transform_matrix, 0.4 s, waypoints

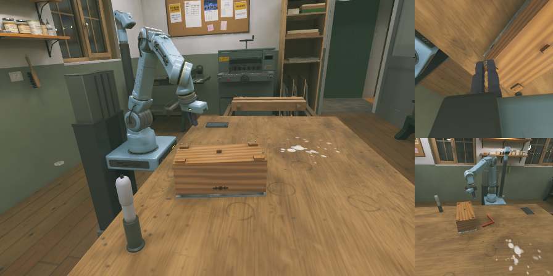R 428 -255 221, 11 19 -98, 86 -51 0, 6. Base. Camera 661 -1092 479, -20 91 -35, 98 19 -5
matrix: 0.498 0.860 0.110 0.428 0.839 -0.510 0.190 -0.255 0.220 -0.002 -0.976 0.221; gripper: 0.006
base: 0.000 0.000 0.000

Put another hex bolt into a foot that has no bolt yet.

matrix: 0.650 0.697 0.303 0.423 0.634 -0.717 0.290 -0.392 0.420 0.004 -0.908 0.202; gripper: 0.000
